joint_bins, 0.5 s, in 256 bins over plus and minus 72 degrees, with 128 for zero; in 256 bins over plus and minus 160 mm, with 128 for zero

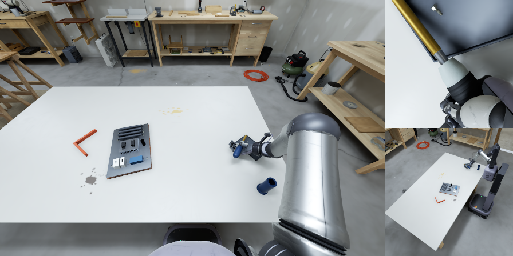R joints 109 23 -15 86 -97 63 -142, 534 -218 820, 63 78 4, -12 15 -98, 0, tips 14 56 98, 18 60 104, 4 32 101, -10 46 102. Torso joints 741. Base. Head 0 50. Camera 129 -2 1410, 65 0 -76, 0 -100 0

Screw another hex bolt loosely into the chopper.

131 128 127 131 128 128 127 0 128 128 128 128 128 128 128 128 128 128 127 127 128 128 128 128 128 128
